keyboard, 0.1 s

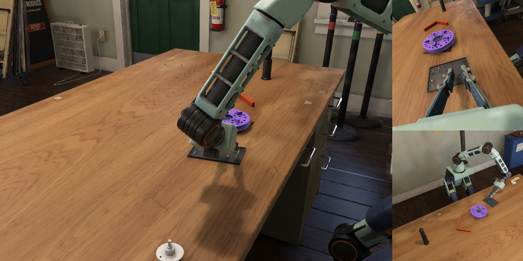R 85 464 892, 28 58 77, 94 0 -33, 22. Base. Camera 509, 0 42 91, 100 -1 0

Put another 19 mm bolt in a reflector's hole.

> a1 f3 x11
